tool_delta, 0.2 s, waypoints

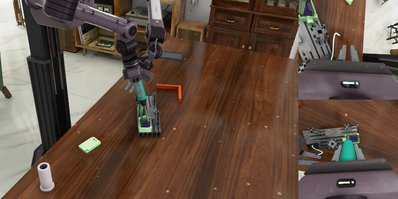R -7 696 1129, 29 95 -12, 6 -15 -99, 36. L -61 759 1258, -53 74 -41, -85 -43 32, 12. Base. Camera 873, 2 54 84, 100 -4 0

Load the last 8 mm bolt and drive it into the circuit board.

R499501498500499500490 L500500500 B500500500
